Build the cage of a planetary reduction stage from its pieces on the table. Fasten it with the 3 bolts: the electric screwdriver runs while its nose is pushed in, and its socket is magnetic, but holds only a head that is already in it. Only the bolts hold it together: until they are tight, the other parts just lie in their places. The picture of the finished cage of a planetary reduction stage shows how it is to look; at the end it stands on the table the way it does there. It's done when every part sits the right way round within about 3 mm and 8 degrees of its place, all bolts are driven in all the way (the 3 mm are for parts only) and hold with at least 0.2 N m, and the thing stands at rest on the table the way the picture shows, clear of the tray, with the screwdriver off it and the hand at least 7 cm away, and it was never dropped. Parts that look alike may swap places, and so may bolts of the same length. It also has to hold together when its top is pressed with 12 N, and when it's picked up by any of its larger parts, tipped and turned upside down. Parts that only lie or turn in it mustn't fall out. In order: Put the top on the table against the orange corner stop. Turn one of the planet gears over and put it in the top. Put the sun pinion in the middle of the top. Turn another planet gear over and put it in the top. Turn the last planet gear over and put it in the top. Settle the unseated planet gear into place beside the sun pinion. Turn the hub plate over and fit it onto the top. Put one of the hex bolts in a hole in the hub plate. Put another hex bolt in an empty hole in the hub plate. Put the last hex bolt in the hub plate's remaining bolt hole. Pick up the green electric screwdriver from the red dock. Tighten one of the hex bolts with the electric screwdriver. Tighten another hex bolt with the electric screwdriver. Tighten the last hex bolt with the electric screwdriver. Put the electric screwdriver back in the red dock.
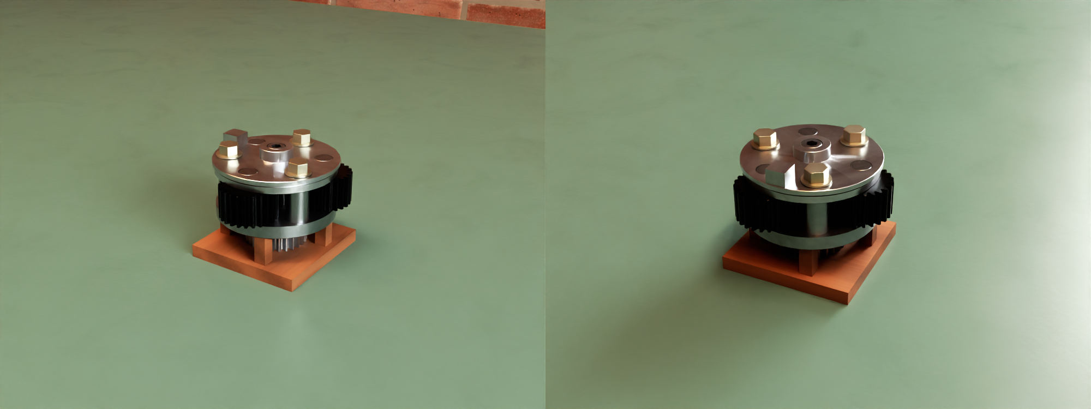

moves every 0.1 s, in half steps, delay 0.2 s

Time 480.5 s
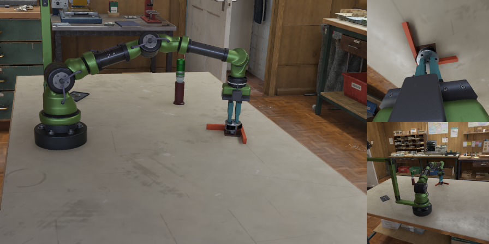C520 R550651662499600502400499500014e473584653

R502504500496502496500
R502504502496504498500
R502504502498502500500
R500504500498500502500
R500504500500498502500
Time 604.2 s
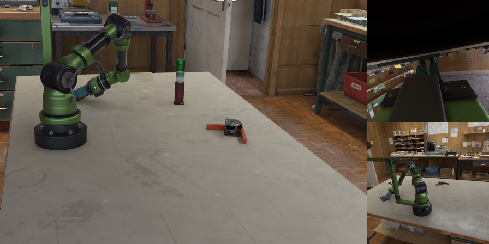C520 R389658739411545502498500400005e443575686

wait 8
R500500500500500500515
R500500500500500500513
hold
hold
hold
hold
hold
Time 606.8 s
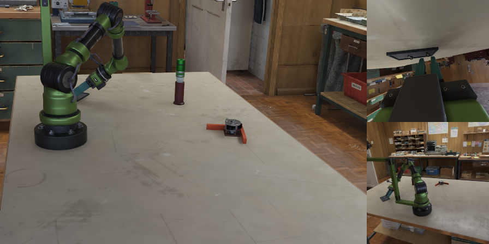C520 R393654739422563501498500400017e437565683

hold
hold
hold
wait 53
R498502500500502504500
R496502498500504508504
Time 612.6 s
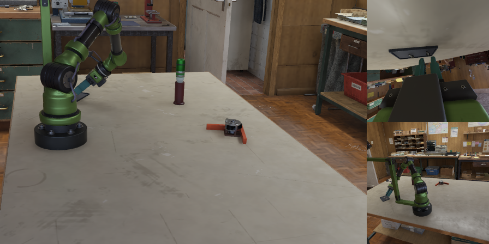C520 R394653739426567502498500400017e434562682

R492504498501506514500
R490504496501508522500
R488506495501510526500
R488504497501512526500
R490506498501508520500
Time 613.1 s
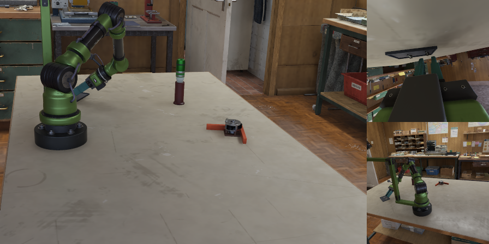C520 R392654739418556506493500400021e438565682

R494506498501504512500
R494508500502502506500
R494512502500502502500
R494512502500500500503
R496506500500500500500
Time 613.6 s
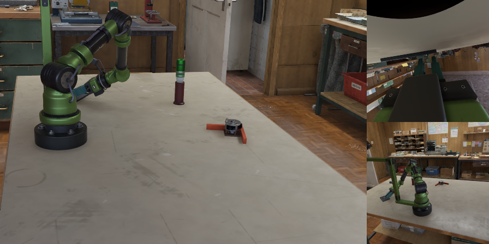C520 R390656738411545511487500401021e444570682

R498502500
R500502500500500500495
R500502500500500500476
R500500500
hold
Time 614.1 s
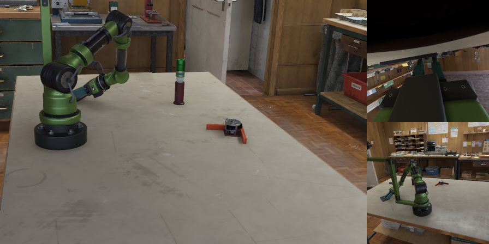C520 R389657738411545511487500401024e444572683

hold
hold
hold
hold
hold
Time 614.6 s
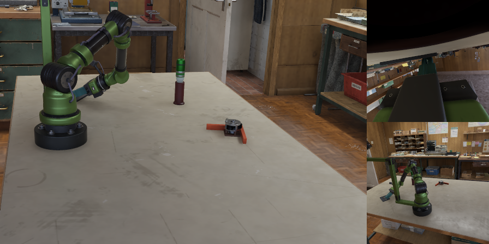C520 R389657738411545511487500401003e444572683

hold
hold
hold
hold
hold
hold
hold
R500500500500500500516
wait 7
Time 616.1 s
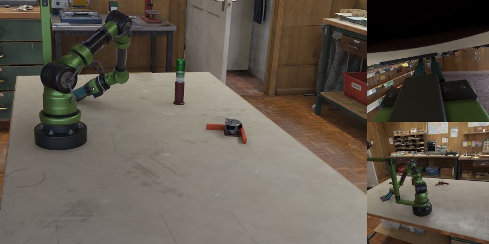C520 R389657738411545511487500401019e444572683

R502498500500500498500
R504496500498500494500
R508492498499500486500
R512488497497500480500
R516486497497500476500
R516486499497500476500
R514488501497500478500
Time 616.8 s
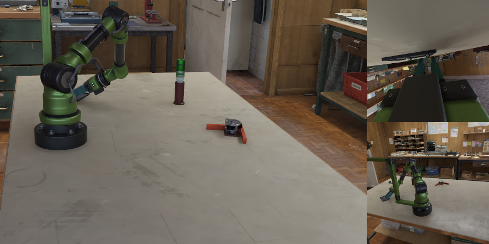C520 R391656738416553511487500401019e441566681

R510492498499500484500
R506496498498500492500
hold
hold
hold
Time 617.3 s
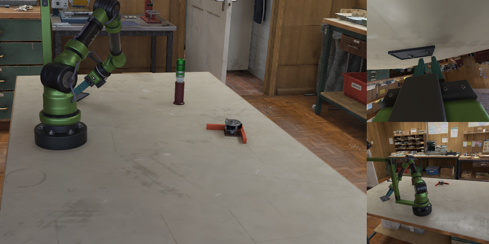C520 R394653738426567510487500401019e434559679

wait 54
R498500500502500504500
R496502500502500508500
R492506500501500516500
R490506498503500524500
R488506497503502526500
